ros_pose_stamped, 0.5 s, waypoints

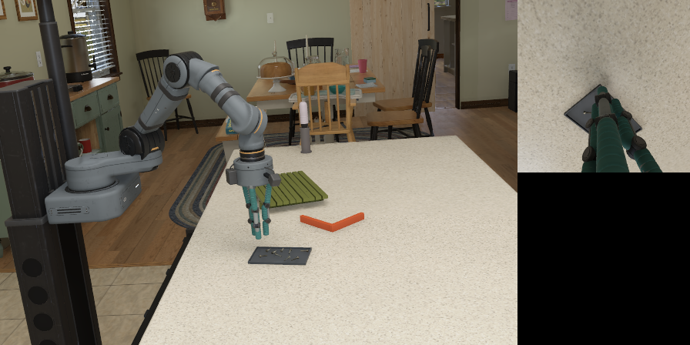R 551 -155 51, 0 0 -100, 12 99 0, 19. Base. Camera 714 -1645 631, -10 96 -27, 99 8 -8
pose: {position: {x: 0.5510, y: -0.1545, z: 0.0512}, orientation: {x: 0.062, y: 0.998, z: 0.001, w: 0.001}}
gripper: {position: 0.0191}
base: {forward: 0.0000, left: 0.0000, turn_left: 0.000}

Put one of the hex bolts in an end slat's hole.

pose: {position: {x: 0.5702, y: -0.1791, z: 0.0249}, orientation: {x: 0.160, y: 0.987, z: -0.002, w: -0.001}}
gripper: {position: 0.0101}
